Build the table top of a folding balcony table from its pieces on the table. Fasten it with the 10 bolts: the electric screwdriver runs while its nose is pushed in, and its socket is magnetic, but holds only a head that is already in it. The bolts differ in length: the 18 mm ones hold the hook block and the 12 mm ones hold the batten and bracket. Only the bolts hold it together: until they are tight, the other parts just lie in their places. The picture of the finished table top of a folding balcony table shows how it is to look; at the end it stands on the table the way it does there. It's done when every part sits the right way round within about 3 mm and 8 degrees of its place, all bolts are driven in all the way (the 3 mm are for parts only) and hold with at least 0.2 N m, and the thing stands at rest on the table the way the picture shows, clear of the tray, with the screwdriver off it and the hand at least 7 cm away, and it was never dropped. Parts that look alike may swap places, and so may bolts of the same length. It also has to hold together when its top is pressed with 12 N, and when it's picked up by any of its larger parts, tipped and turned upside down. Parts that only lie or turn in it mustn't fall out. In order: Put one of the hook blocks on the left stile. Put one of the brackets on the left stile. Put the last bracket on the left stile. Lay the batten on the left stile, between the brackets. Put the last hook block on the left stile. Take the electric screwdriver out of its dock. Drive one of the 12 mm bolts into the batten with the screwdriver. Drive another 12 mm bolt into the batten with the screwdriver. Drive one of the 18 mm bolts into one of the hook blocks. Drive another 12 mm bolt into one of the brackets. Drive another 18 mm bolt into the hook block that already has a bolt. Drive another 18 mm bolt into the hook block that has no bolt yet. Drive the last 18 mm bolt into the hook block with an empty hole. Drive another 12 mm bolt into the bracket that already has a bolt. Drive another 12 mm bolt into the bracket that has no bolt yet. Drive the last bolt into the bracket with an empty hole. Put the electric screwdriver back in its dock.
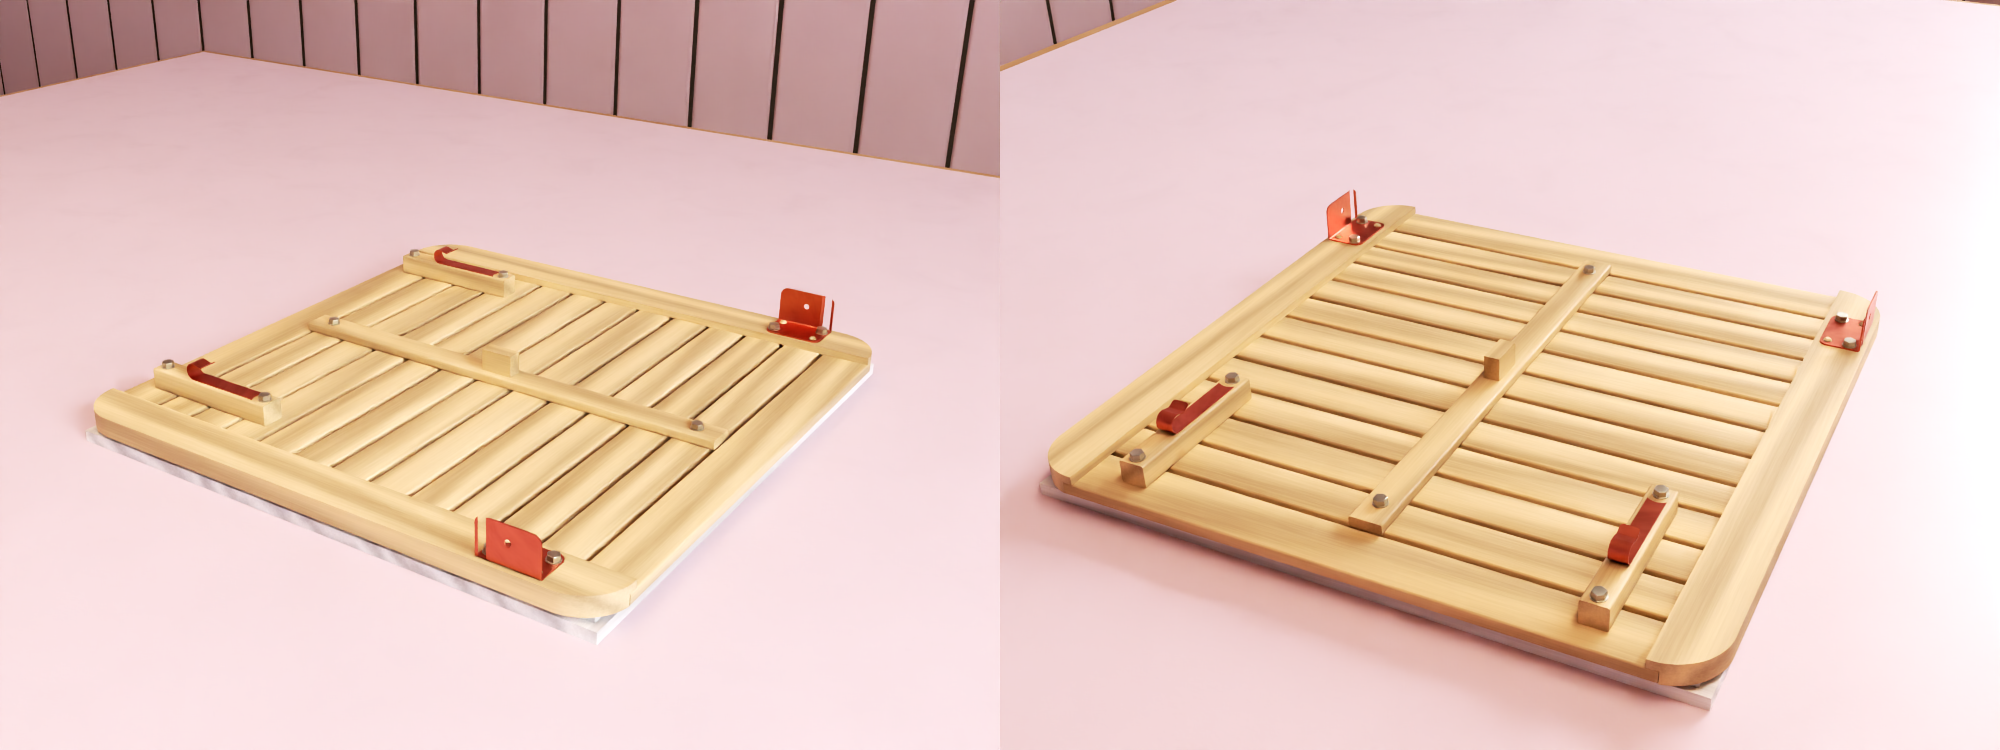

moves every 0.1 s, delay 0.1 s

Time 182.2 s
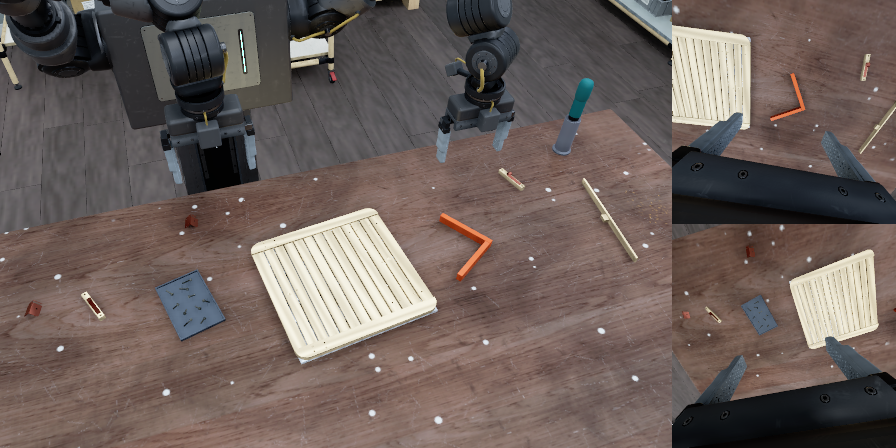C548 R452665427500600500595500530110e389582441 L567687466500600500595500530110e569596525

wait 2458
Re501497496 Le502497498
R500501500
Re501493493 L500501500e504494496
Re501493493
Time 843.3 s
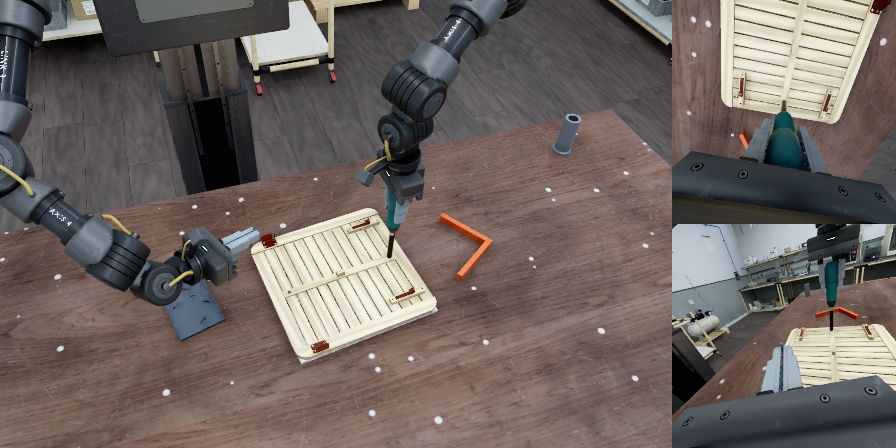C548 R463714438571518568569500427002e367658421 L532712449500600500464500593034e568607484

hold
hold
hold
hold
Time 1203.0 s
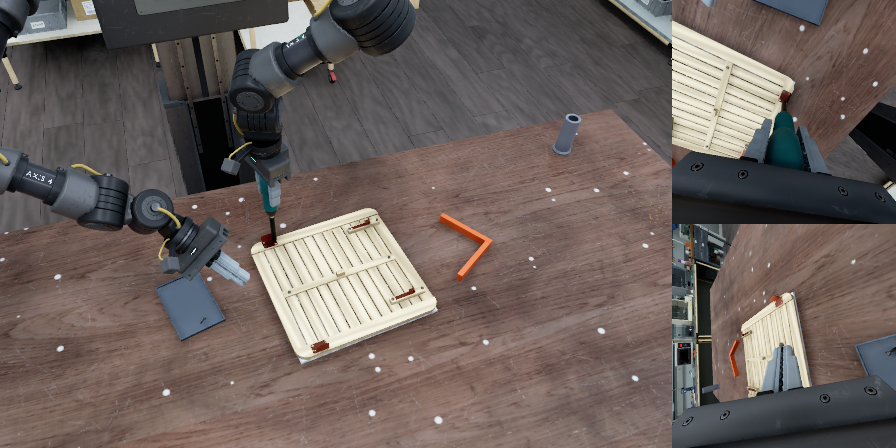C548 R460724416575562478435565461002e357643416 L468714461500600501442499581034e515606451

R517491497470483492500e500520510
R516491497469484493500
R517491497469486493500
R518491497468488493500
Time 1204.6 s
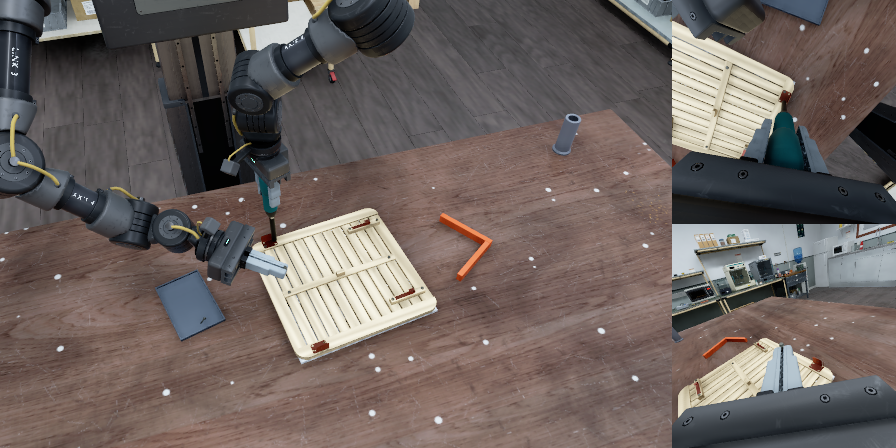C548 R479714414594519472471500404002e368660425 L468714461500600501442500581034e515606451

hold
hold
hold
hold
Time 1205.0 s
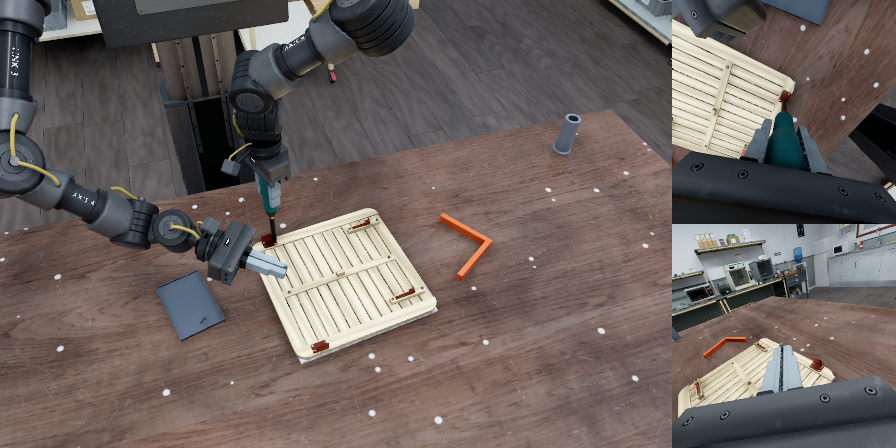C548 R479714414594519472471500404002e368660425 L468714461500600500442500581034e515606451

hold
hold
hold
hold
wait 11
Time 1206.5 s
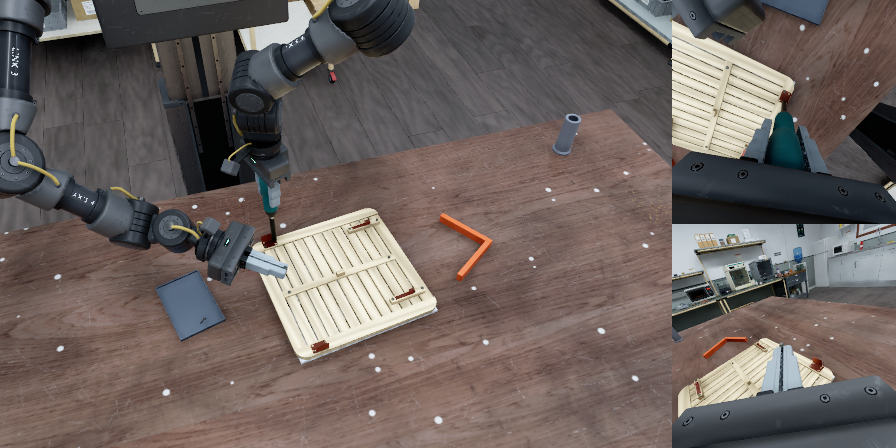C548 R479714414594519472471500404002e368660425 L468714461500600501442500581034e515606451

hold
hold
hold
L500502500500499500500
L500500500500497500500
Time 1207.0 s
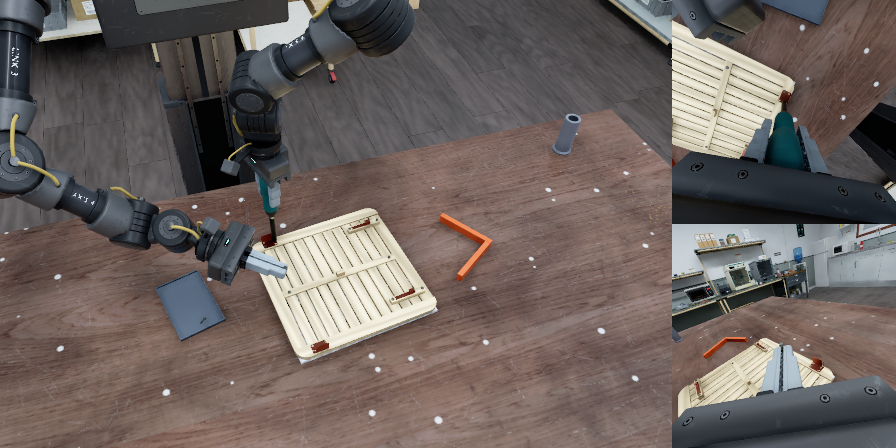C548 R479714414594519472471500404002e368660425 L468714461500600501442500581034e515606451

L500497500500496500500
L500493500
L500492500500498501500
hold
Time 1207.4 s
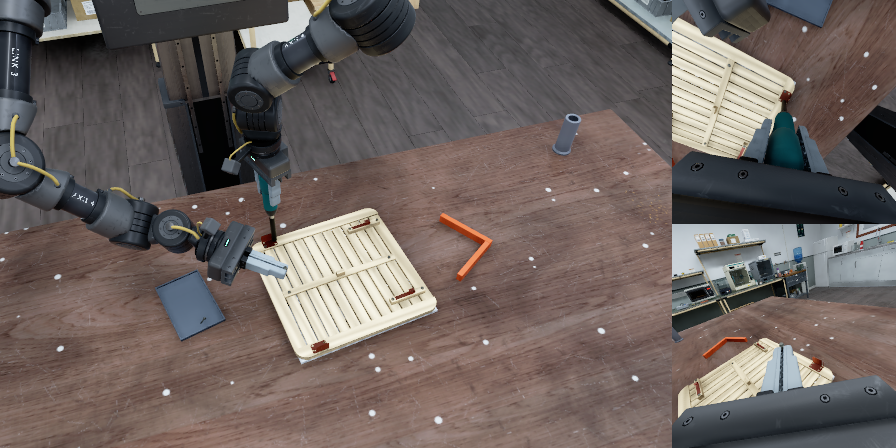C548 R480714414594519472471500404002e368660425 L468712461500600501439499579034e515605451

L500496501
hold
hold
hold
hold
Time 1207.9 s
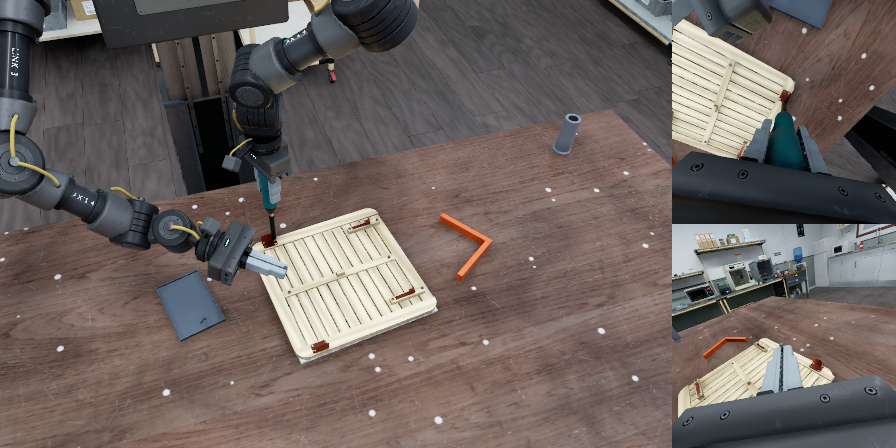C548 R479714414594519472471500404002e368660425 L468712461499600501438499579034e516604451

hold
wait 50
L499496500
L499490500
L499480499
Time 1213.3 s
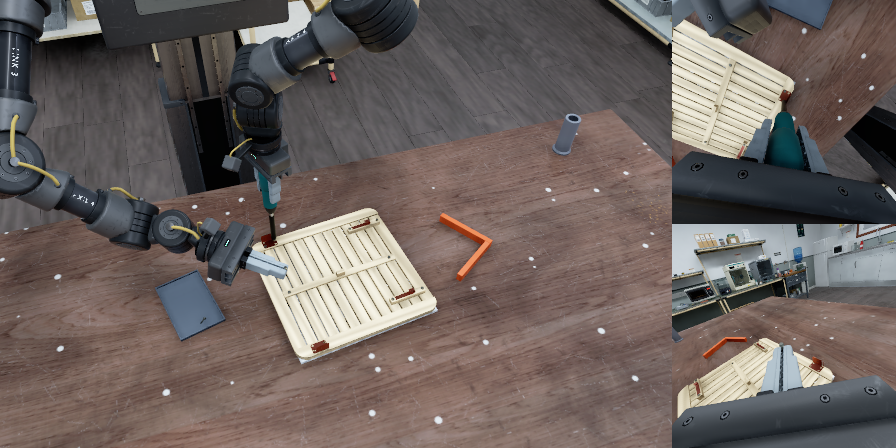C548 R480714414594519472471500404002e368660425 L468710461499600500438499579034e515603451

L500470498500498500500
L502461492500493500500
L505455483500487500500
L507453473500480500500
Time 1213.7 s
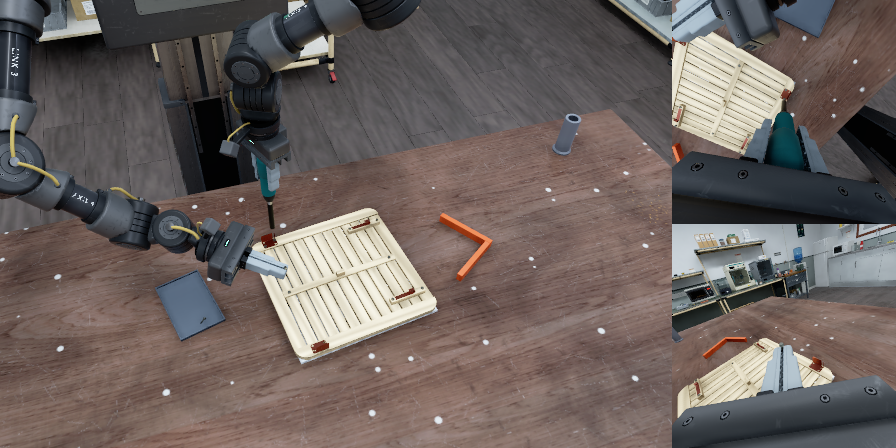C548 R479714414594519472471500404002e368660425 L469697458499600500432499573034e518591452

L507454466500475499500e510460511
L508457461500470499500
L509460457500467500500
L510464455499465500500
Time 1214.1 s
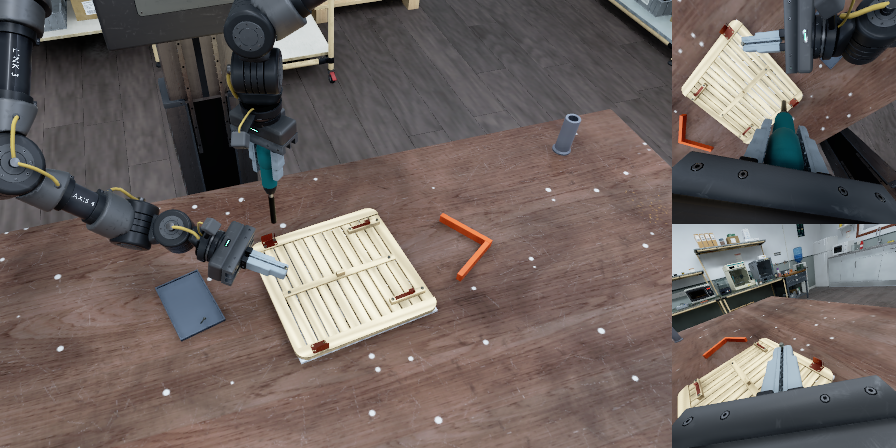C548 R480714414594519472471500404002e368660425 L471682446500600501412499548034e521581455

L511467452499465500500
L511473453499466500500
L511478455500467500500e493493500
L509485460500470499500
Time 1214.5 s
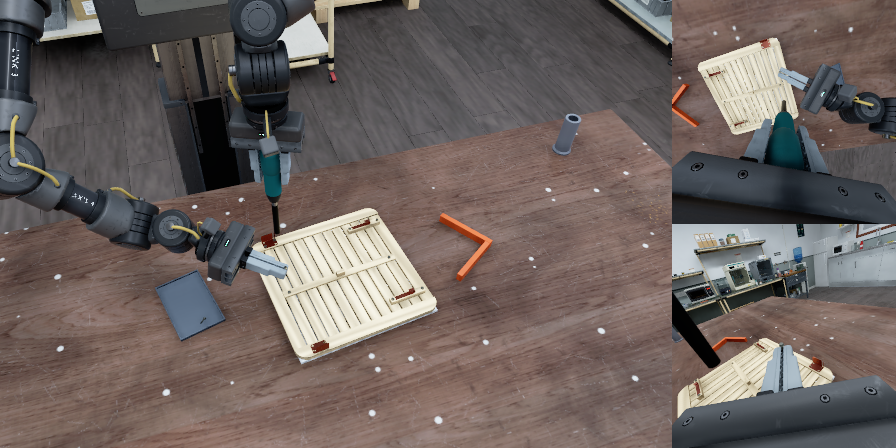C548 R480714414594519472471500404002e368660425 L476670426499600500400499499034e522574458

L508491465500474499500
L505498474499481499500
L504505483499487500500
L502509491499493500500
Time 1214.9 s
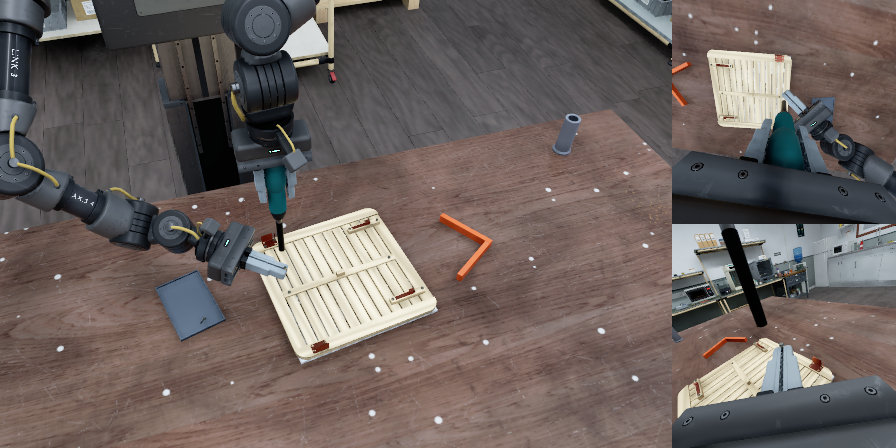C548 R479714413594519472471500404002e368660425 L478668415500600500404500471034e519576456

L501509496
L500506500
L500503501
hold
